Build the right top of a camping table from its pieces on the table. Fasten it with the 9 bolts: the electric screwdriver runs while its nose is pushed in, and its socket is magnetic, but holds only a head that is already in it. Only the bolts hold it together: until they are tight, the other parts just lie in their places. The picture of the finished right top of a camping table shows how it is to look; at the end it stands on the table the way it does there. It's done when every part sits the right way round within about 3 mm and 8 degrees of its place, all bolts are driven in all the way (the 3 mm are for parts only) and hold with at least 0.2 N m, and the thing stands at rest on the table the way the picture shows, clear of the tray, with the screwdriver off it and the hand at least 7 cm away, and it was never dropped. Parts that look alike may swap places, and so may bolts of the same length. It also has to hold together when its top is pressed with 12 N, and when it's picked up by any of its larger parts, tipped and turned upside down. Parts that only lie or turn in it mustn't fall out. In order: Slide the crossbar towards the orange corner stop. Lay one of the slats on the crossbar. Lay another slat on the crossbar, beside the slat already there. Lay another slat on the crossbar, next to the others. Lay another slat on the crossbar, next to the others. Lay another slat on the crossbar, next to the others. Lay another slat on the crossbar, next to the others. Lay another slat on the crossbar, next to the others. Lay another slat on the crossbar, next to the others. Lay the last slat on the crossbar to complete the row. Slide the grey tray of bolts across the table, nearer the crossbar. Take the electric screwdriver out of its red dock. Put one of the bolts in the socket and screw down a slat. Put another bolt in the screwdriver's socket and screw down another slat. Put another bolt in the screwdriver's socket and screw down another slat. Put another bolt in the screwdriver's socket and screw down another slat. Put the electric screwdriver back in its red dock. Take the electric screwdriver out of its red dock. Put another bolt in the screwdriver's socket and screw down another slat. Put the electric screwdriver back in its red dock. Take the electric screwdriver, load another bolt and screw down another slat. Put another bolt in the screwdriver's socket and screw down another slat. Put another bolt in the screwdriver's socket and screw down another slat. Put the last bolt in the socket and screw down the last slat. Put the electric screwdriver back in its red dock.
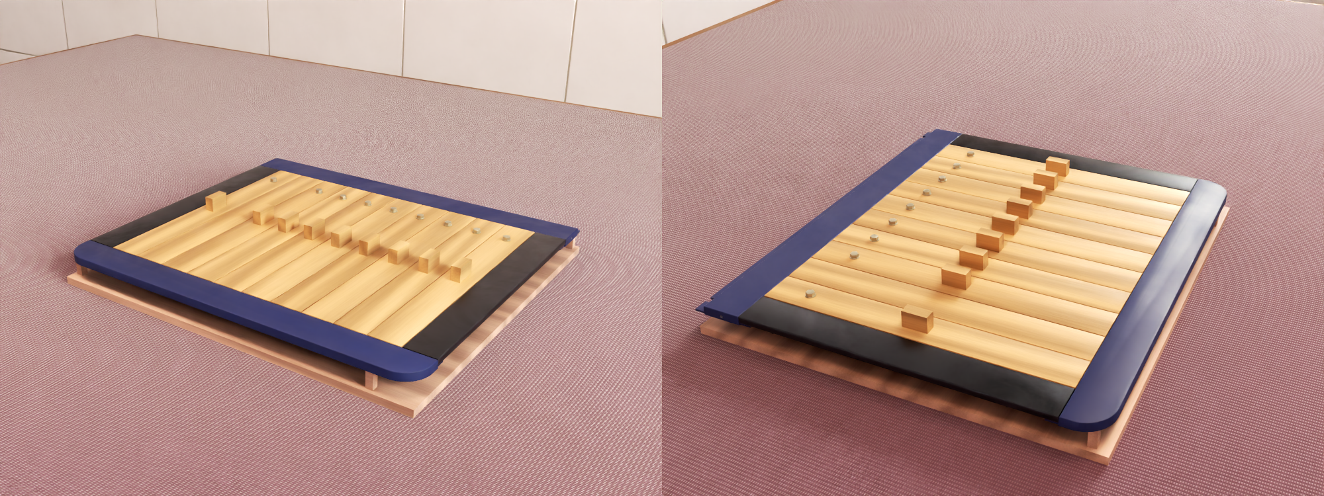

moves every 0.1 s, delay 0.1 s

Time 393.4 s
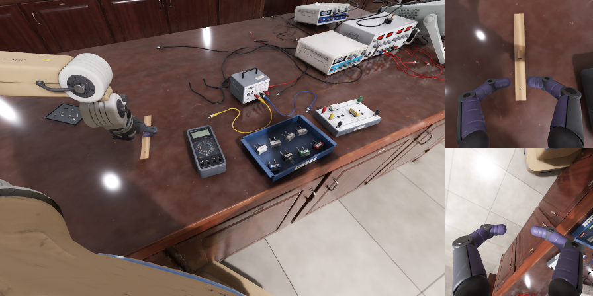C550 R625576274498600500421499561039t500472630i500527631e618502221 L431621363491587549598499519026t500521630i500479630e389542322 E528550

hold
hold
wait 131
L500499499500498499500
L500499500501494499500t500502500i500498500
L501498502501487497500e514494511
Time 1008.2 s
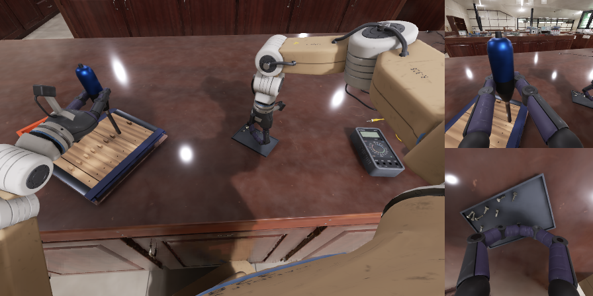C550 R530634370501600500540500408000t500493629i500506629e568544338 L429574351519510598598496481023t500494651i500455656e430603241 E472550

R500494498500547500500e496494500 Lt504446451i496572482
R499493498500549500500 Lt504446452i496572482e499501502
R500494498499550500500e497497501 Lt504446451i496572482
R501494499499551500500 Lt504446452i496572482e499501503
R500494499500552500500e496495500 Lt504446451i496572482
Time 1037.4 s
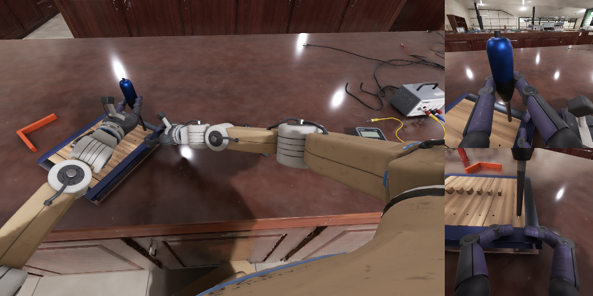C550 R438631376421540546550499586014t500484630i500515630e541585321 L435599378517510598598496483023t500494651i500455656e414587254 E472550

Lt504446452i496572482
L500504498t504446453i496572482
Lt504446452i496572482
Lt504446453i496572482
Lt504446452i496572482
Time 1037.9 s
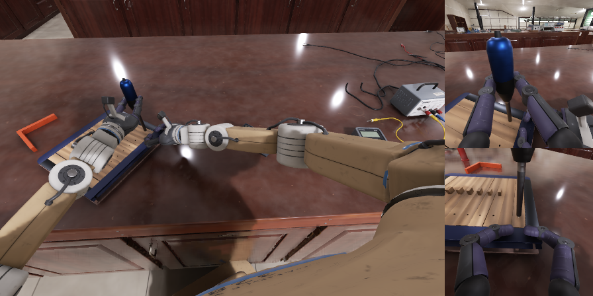C550 R437631376421540546550499586014t500484630i500515630e541585321 L435599378517510598598496483023t500494651i500455656e415587255 E472550

L500504497500501499500t504446453i496572482
Lt504446452i496572482
Lt504446453i496572482
Lt504446452i496572482
Lt504446453i496572482
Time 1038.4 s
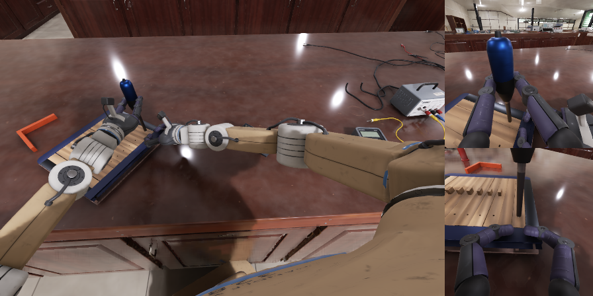C550 R437631376421540546550499586014t500484630i500515630e541585321 L435599378518509598598496482023t500494651i500455656e414587254 E472550

Lt504446452i496572482
Lt504446453i496572482
Lt504446452i496572482
L500504498t504446453i496572482
Lt504446452i496572482
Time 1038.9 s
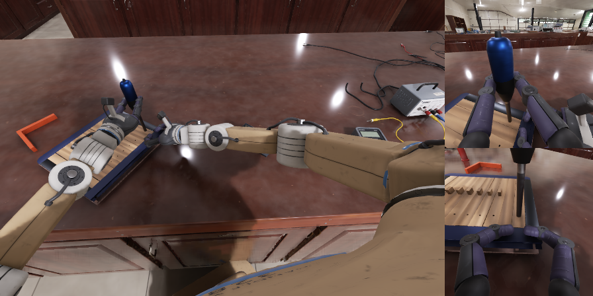C550 R438631376421540546550499586014t500484630i500515630e541585321 L435599378518509598598496482023t500494651i500455656e415587254 E472550

Lt504446453i496572482
Lt504446452i496572482
Lt504446453i496572482
Lt504446452i496572482
L500503498499501500500t504446453i496572482
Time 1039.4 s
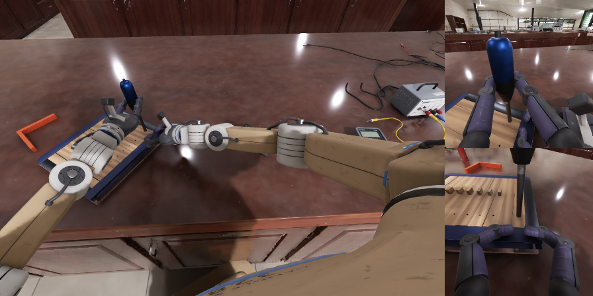C550 R438631376421540546550499586014t500484630i500515630e541585321 L435600378518509598598496482023t500494651i500455656e415587254 E472550

Lt504446452i496572482
L500504498t504446453i496572482
Lt504446452i496572482
Lt504446453i496572482
Lt504446452i496572482
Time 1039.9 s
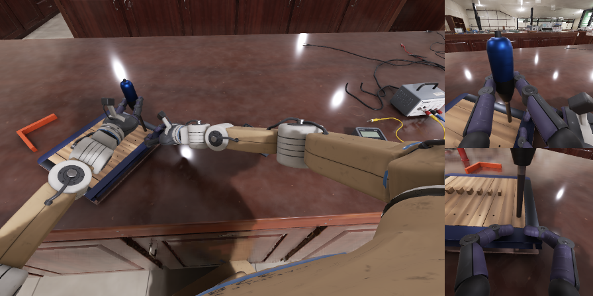C550 R438631376421540546550499586014t500484630i500515630e541585321 L435600378519509598598497481023t500494651i500455656e414586255 E472550

Lt504446453i496572482
Lt504446452i496572482
Lt504446453i496572482
Lt504446452i496572482
Lt504446453i496571482
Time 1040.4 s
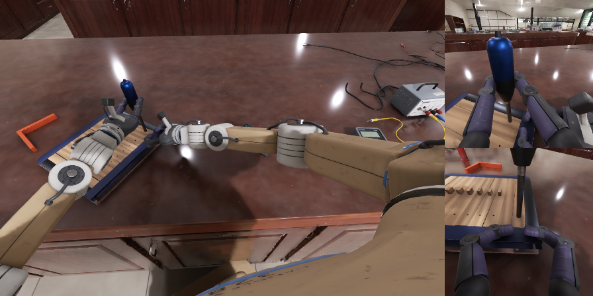C550 R438631376421540546550499586014t500484630i500515630e541585321 L435600378519509598598497482023t500494651i500455656e415587255 E472550

Lt504446452i496571482
Lt504446453i496571482
L500504497t504446452i496571482
Lt504446453i496571482
Lt504446452i496571482
Lt504446453i496571482
Lt504446452i496571482
Lt504446453i496571482e554516501
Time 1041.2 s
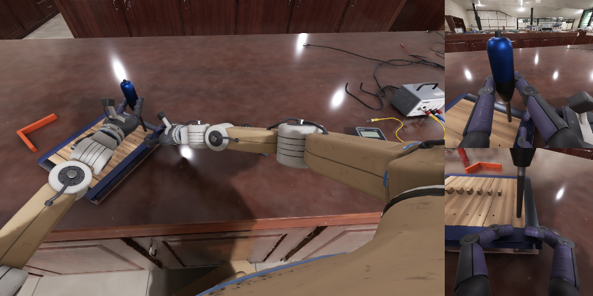C550 R438631376421540546550499586014t500484630i500515630e541585321 L435600378519509598598497481023t500494651i500455656e414587255 E472550

Lt504446452i496571482
L500507495499501499500t504446453i496571482
Lt504446452i496571482
Lt504446453i496571482
L500503498t504445452i496571482
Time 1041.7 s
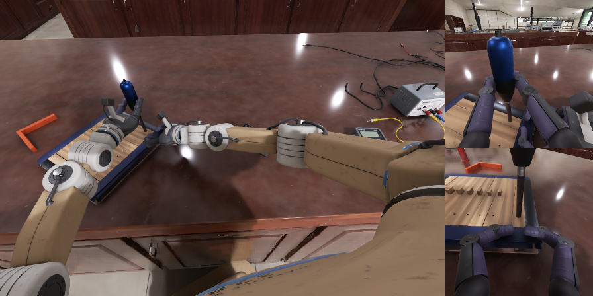C550 R437631376421540546550499586014t500484630i500515630e541585321 L434600378519510598598497481023t500495651i500456656e428591254 E472550

Lt504446453i496571482
Lt504445452i496571482
Lt504446452i496571482
Lt504445451i496571482
Lt504445452i496571482
L500502498t504445451i496571482
L500500498t504445452i496571482
L500498498t504445451i496571482
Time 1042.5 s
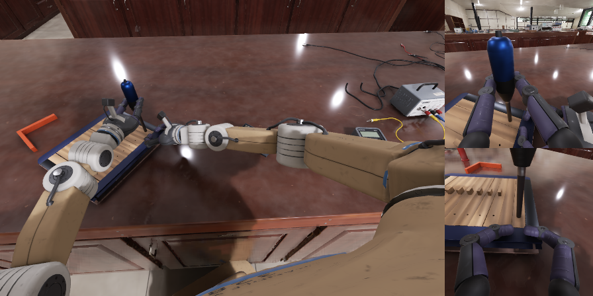C550 R437631376421540546550499586014t500484630i500515630e541585321 L435600378519510598598497481023t500495651i500456656e428591254 E472550

L500495498t504445452i496571482
L500492498t504445451i496571482
R500496499 L500490498t504445452i496571482
R500495499 L500488499t504445451i496571482
R501494498 L501488498t504445452i496571482
